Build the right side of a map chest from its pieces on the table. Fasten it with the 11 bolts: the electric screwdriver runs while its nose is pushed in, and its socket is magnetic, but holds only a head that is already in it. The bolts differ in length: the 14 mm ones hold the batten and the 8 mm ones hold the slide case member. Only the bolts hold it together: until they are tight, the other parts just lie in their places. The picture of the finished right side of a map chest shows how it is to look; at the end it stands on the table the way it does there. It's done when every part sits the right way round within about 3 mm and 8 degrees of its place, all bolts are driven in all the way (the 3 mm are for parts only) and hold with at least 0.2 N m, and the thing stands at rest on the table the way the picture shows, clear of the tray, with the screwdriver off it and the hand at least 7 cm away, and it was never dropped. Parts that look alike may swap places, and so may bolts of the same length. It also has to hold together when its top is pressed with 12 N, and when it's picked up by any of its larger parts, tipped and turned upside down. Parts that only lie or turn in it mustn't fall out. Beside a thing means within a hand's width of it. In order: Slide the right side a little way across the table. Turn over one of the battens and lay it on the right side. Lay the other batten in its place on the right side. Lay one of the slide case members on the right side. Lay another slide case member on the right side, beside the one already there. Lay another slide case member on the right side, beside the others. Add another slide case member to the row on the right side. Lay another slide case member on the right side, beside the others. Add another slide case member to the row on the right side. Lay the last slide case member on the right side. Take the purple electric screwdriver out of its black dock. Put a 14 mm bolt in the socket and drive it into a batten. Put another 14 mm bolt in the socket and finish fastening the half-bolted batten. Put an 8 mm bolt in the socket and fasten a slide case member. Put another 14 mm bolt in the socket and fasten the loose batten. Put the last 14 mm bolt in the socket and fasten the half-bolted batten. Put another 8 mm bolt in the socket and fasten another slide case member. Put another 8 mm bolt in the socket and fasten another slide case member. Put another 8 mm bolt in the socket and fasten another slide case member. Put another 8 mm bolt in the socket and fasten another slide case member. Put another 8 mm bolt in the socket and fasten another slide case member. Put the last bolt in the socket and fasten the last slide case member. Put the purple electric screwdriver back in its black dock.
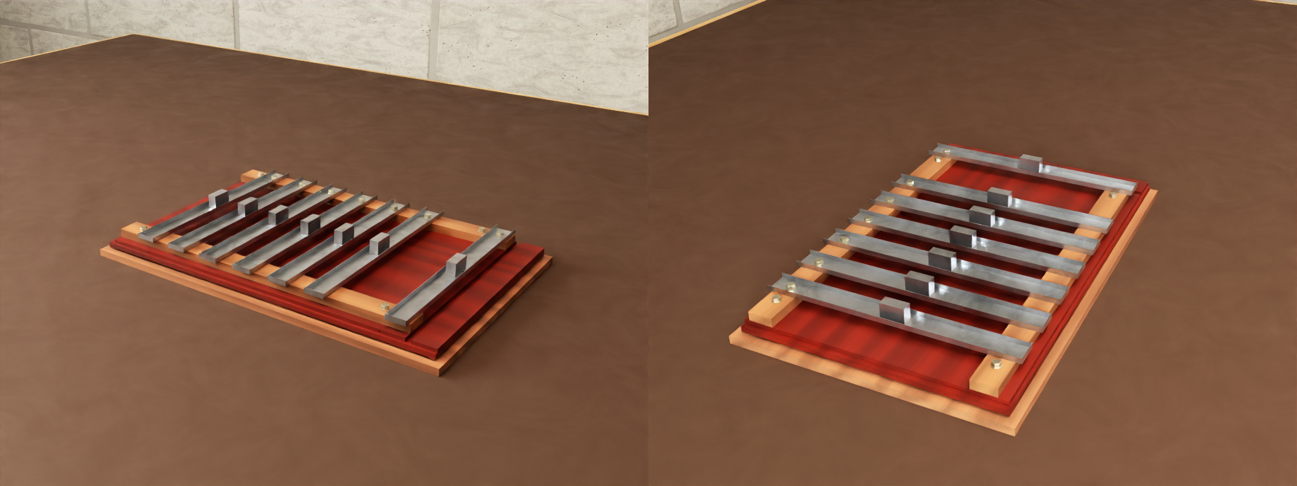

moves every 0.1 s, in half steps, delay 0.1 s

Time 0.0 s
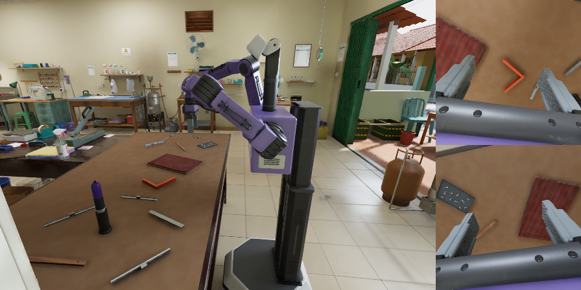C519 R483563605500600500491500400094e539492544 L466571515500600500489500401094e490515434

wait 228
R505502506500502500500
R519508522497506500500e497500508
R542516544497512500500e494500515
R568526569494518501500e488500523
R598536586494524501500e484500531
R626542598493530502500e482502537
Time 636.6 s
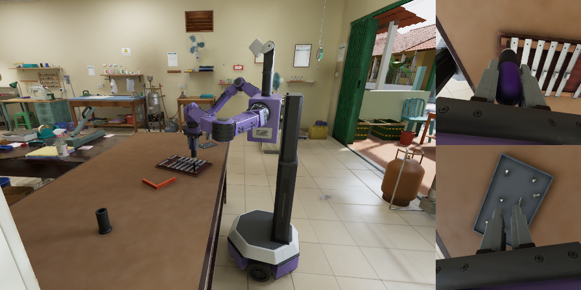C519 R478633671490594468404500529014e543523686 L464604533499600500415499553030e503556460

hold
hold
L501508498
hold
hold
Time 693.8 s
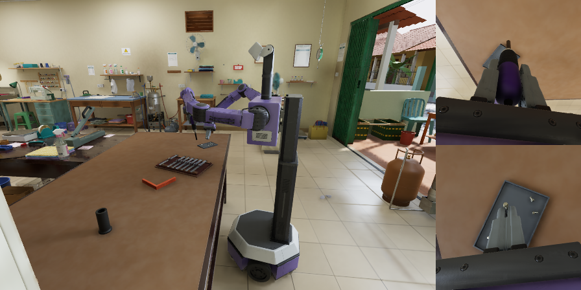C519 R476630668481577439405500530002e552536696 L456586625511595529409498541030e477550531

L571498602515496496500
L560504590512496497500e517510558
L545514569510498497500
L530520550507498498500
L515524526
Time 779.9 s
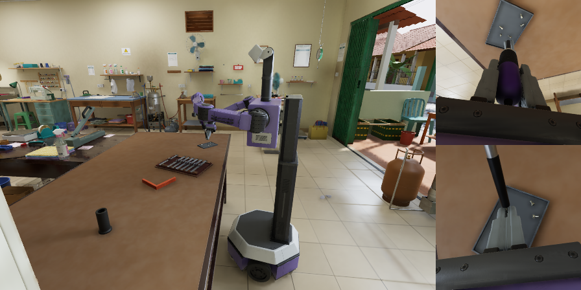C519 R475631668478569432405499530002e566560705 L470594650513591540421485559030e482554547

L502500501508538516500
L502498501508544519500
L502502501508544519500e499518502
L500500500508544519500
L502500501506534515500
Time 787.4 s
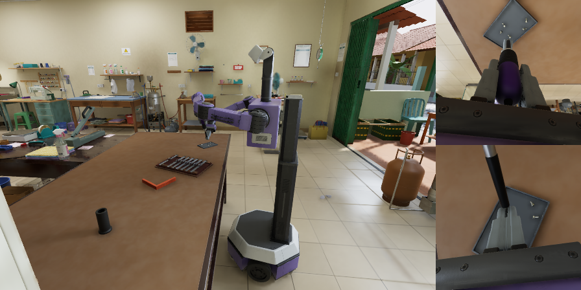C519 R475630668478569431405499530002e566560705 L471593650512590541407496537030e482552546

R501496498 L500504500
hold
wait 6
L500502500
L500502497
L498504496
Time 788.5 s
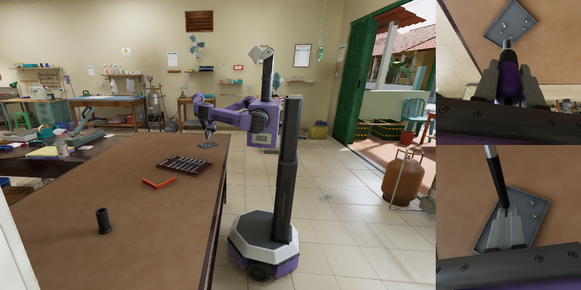C519 R476631668478570432405499530002e566560705 L471593650513590541407496537030e482552547

L496504495
hold
hold
L503502502
L505502504
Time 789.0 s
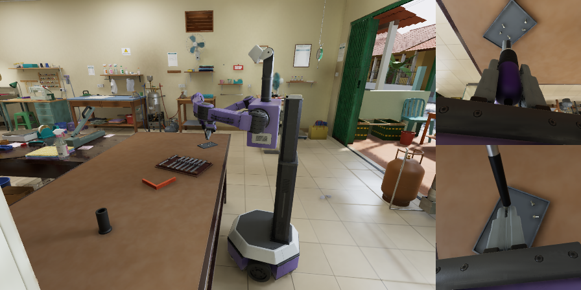C519 R476630668478569432405499530002e566560705 L470594650513590541407496537030e481552546

hold
L505502504
L503502502
L503502502501500498500
hold
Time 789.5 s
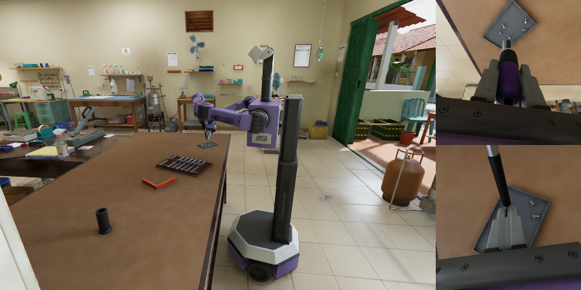C519 R476631668478570432405499530002e566560705 L471594650512591541407496536030e482552546

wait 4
L506500502
L508500503
hold
hold
hold
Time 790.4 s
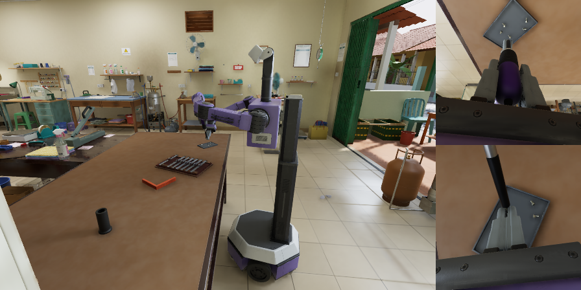C519 R476630668478570432405499530002e566560705 L471593650512591541407496536030e482552547

L502502501
L498502499
hold
hold
hold
hold
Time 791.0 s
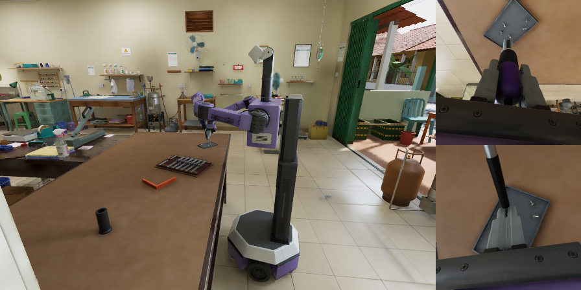C519 R476630668478570432405499530002e566560705 L471593650513590541407497537030e482552546

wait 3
L500504500
L498504499
hold
L497504498
hold
hold
L503502500
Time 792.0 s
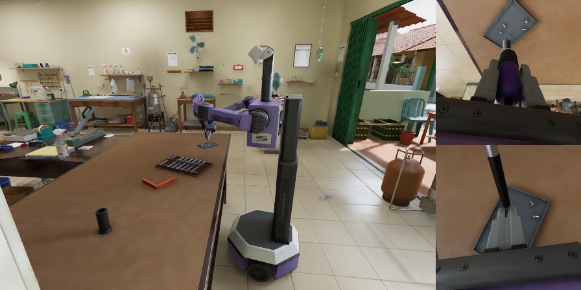C519 R476631668478570432405499530002e566560705 L470594650513590541407497537030e482552546

L504502501
L506502502
L503502502
L503502502
hold
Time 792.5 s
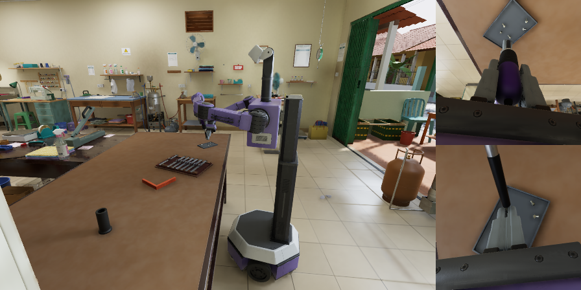C519 R476630668478570432405499530002e566560705 L471593650512590541407496536030e482552546

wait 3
L506502499
hold
L507502498
L506502499
hold
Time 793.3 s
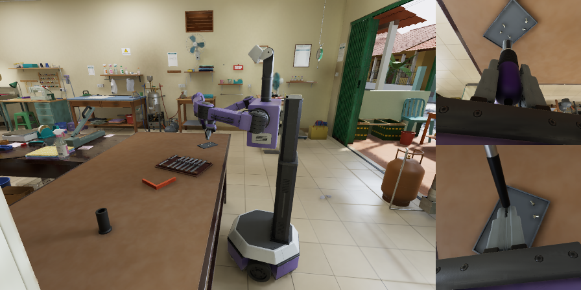C519 R476630668478569431405499530002e566560705 L471593650512590541407496536030e482552546

hold
L500502503
L499502502
hold
hold
L502502501
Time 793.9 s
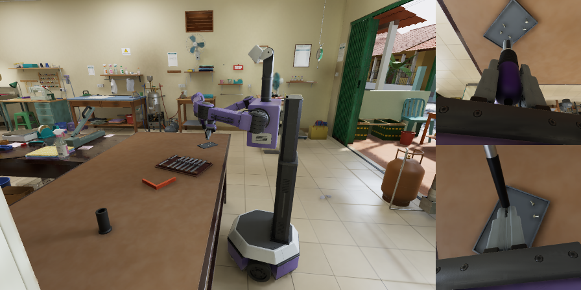C519 R476630668478569432405499530002e566560705 L471593650513590541407496536030e482552546

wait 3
L502502501500506503500
L502502501503518510500
L502502501505532514500e499516502
L503502500507542518500
L501502498507540518500
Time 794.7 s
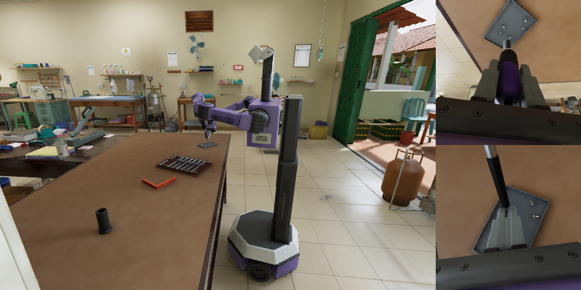C519 R476630668478570432405499530002e566560705 L471593650512591541410492544030e482552547

hold
L502502501
hold
L502502501500502500500
hold
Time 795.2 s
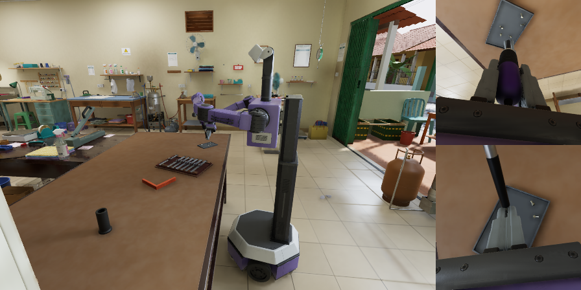C519 R476631668478570432405499530002e565560705 L471594650512590541420485558030e481554546

hold
hold
L502500501500506503500
L502500501503520510500
L502500501506534515500
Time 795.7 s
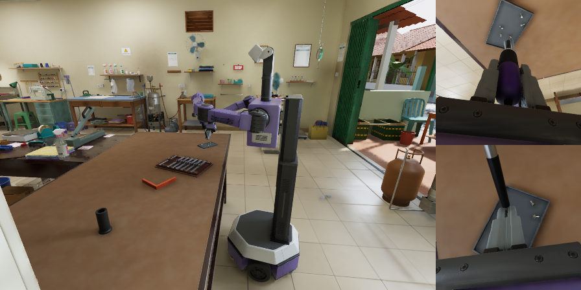C519 R476631668478570432405499530002e565560705 L471594650513590541422484560030e481554547

L501500498507542518500
L501500498508544519500e500518503
Re502506501 L501500498507544520500
L502500501505538516500
L502496501503526510500
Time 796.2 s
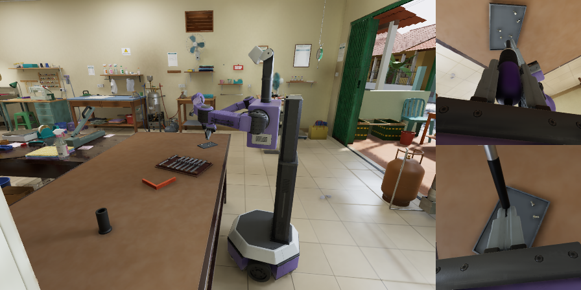C519 R475630668478569431405499530001e566561705 L471594650512590541448470580030e481556547

hold
hold
hold
hold
L501498498
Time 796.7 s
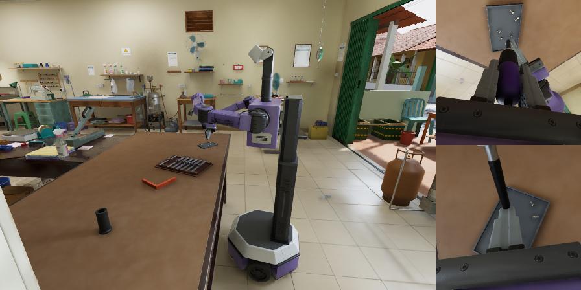C519 R476630668478569431405499530000e566561705 L471594650513590541453469583030e482556547

hold
hold
hold
hold
hold
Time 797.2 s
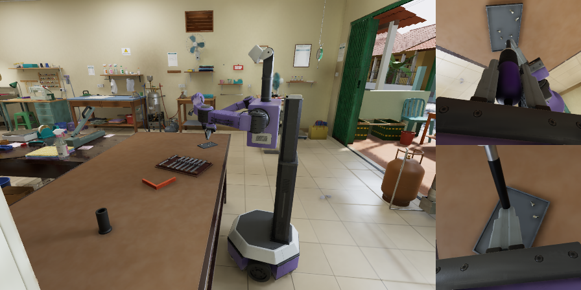C519 R476630668478569431405499530000e566560705 L471594650513590541453469583030e482556547

hold
hold
hold
R500500500500500500514
R500500500500500500512
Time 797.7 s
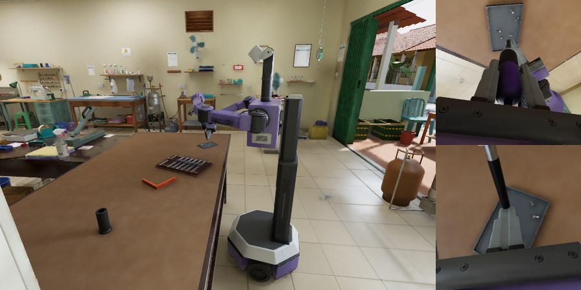C519 R476630668478569431405499530000e566560705 L471594650513590541453470583030e482556547

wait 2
R501500498
R502502501 L500494497
R502504504 L499488494
R503508510504500498500 L496480489e496498492
R506510512510500497500 L492472481499498502500
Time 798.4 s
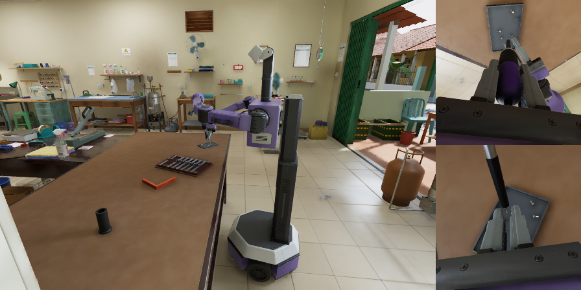C519 R476631668478569431405499530012e566561705 L471594650513590541453470583030e482556547

R508512513526500492500 L477470465496494502500
R509512512544500485505 L461474445490486503500
R507508510556500482500 L438482420485480504500e487478455
R507504508559500482497 L419492398479472504500
R504500508548500486500 L406500386474468505500
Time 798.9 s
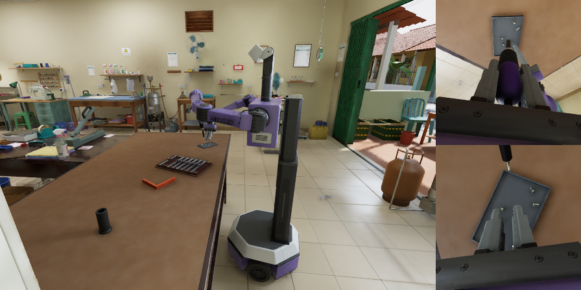C519 R477633671484585450404500530017e563554704 L463588640508593536447474581030e479552539

R501498506533500490500 L402506381472464504500e489478449
R502498504 L402508381470462503500
L401508382470462500500
L404510385470462500500e498486476
L412512388471464498500
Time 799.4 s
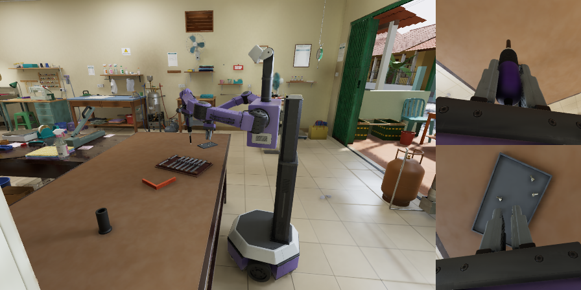C519 R477633672489594467405500530014e560550703 L445590617500598519430487570030e478548531

L428520403476468499500
L444526422481474498500
L463530449487482498500
L481532473
L493524490
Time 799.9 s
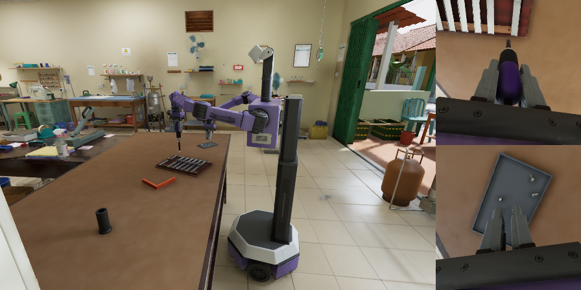C519 R477633672489594467405500530014e560550703 L430594598500600503416498554030e477547528

L498516496
hold
hold
hold
hold
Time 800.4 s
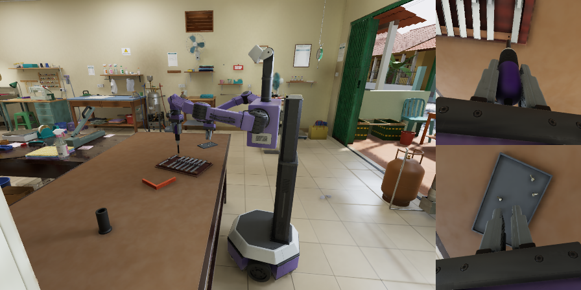C519 R477633672489594467404500530014e560550703 L429598597500600501415499553030e477549528

hold
hold
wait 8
L500498497
L499498492e498508493
L497500490
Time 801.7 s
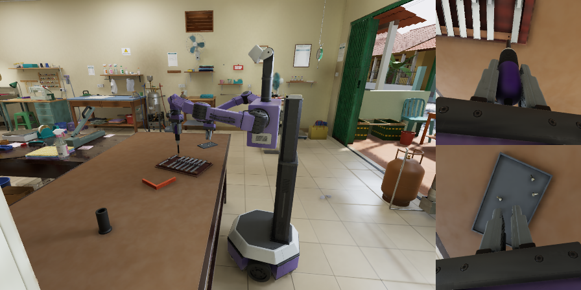C519 R477633672489594467404500530014e560550703 L429598597500600501415499553030e477549528

L499502492
L498504496
L501504498
L502506501
L502506501
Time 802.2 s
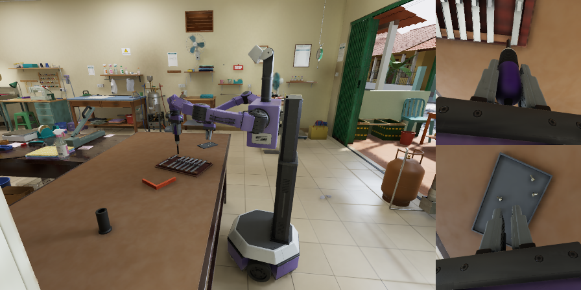C519 R477633672489594467404500530014e560550703 L429599596500600501415499553030e477550527

L502506501
L500506500
hold
L500506500500500500500
hold
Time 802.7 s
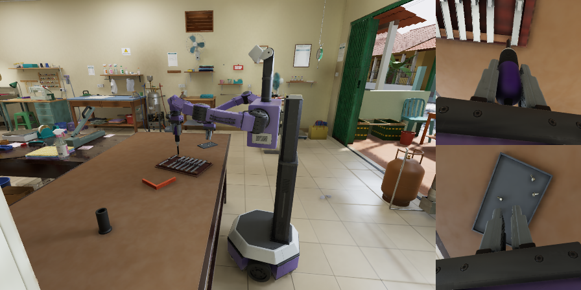C519 R478633672489594467404500530014e560550703 L429600596500600501415499553030e477551527

hold
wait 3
L498500499
L497494500
L497492500
hold
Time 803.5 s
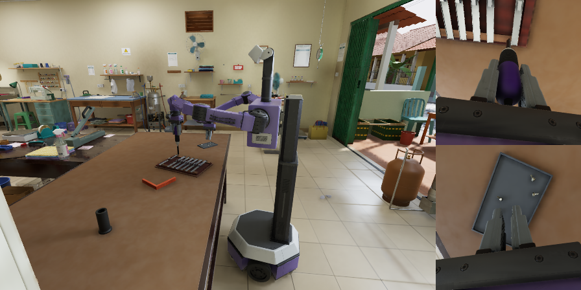C519 R478633672489594467404500530014e560550703 L429600596500600501415499553030e477550527

L501494498
hold
L501500498
L500504500
L500506500
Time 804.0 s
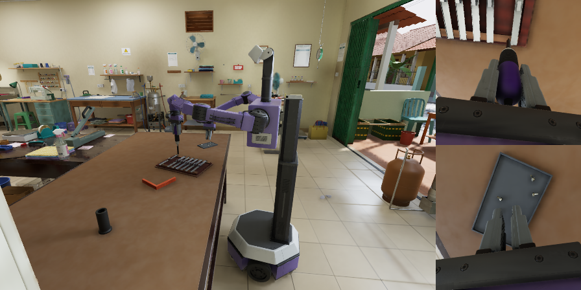C519 R477633672489594467404500530014e560550703 L429599596500600501415499553030e477550527

L500506500
hold
L500506500
hold
hold
hold
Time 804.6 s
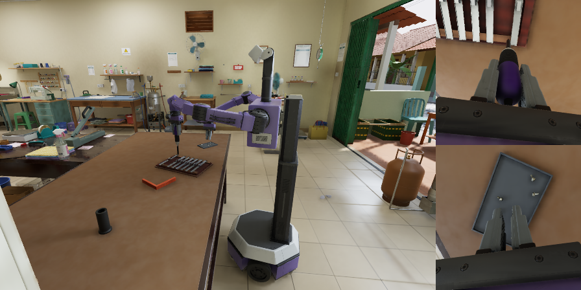C519 R478633672489594467404500530014e560550703 L429600596500600501415499553030e477550527

hold
hold
L500500497
L500494497
hold
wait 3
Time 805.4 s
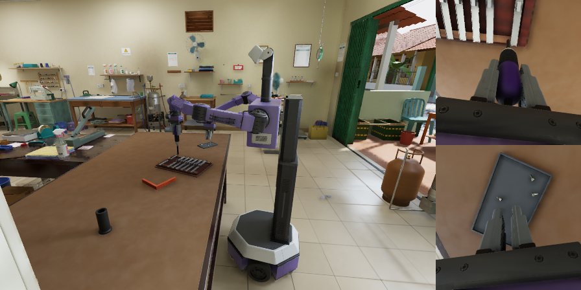C519 R477633672489594467404500530014e560550703 L429599596500600501415499553030e477550527

L501500498
L500502497
L500504497
L501504498
hold
hold
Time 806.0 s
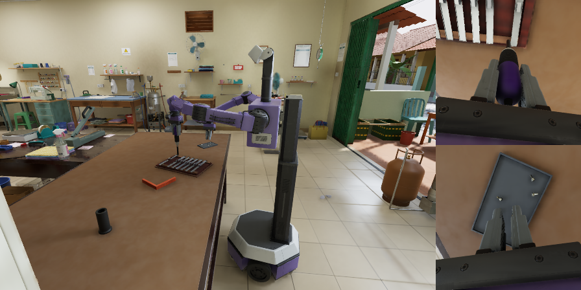C519 R477633672489594467404500530014e560550703 L429600595500600501415499553030e477550527

L500498500
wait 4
L500502500
L500508500
hold
hold
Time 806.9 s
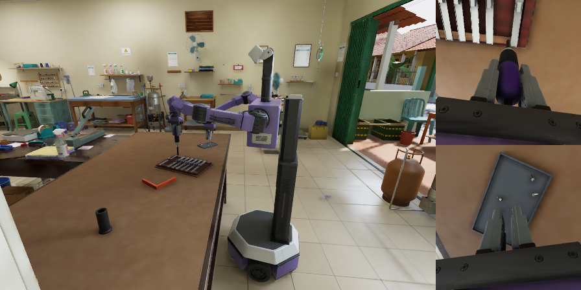C519 R477633672489594467404500530014e560550703 L428601595500600501415499553030e477551527

L501502498
L501506498
L501510498
L500512500
L500512500
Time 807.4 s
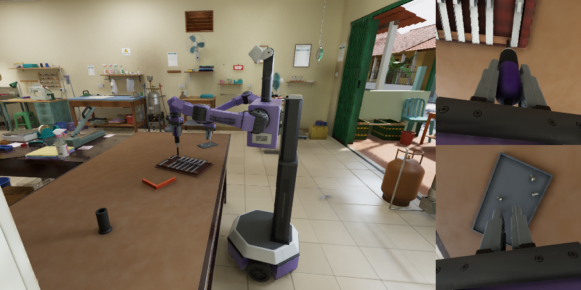C519 R478633672489594467404500530014e560550703 L429602595499600501415499553030e476551526

hold
hold
hold
hold
hold
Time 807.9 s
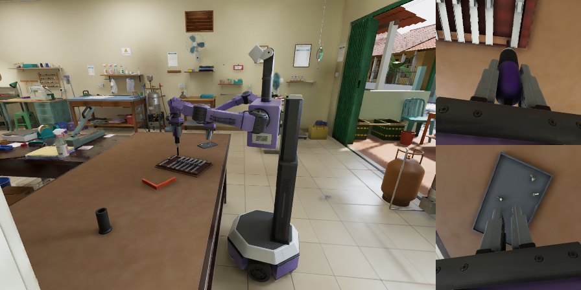C519 R478633672489594467404500530014e560550703 L429603595499600501415499553030e476551526

hold
hold
hold
hold
hold
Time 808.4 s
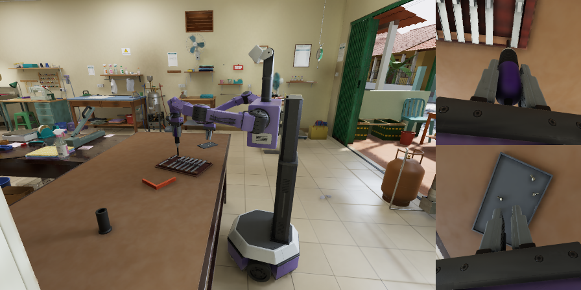C519 R478633672489594467404500530014e560550703 L429603595499600501415499553030e476551526

hold
hold
L498510499
hold
L501512498
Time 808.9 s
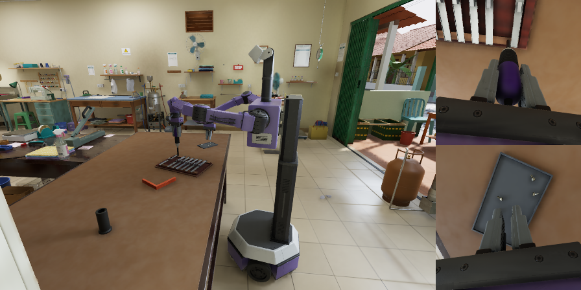C519 R478633672489594467404500530014e560550703 L429603595499600501415499553030e476551526

hold
L500510500
hold
hold
L498510499
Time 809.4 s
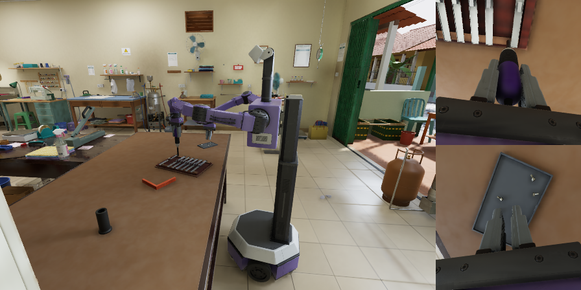C519 R478633672489594467404500530014e560550703 L429603595499600501415499553030e476551526

hold
hold
hold
hold
hold
